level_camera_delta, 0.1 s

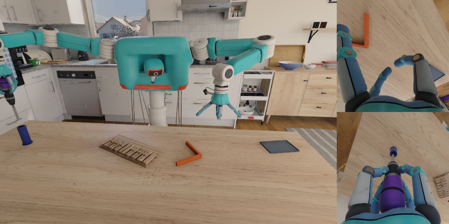R -775 240 838, -2 100 1, 95 2 -30, 29, tips 0 -21 123, 21 0 122, 0 21 122, -20 0 122. L 227 369 774, 0 100 0, 13 0 99, 12, tips 0 13 111, 96 0 109, 0 -13 111, -96 0 108. Base. Camera 535, -1 40 92, 100 2 0

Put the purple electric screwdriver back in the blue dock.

R501503500500500500485t499521488i476506487m493468479r532506480 L500500500500500500499t500500500i500500500m500500500r500500501 B500500500
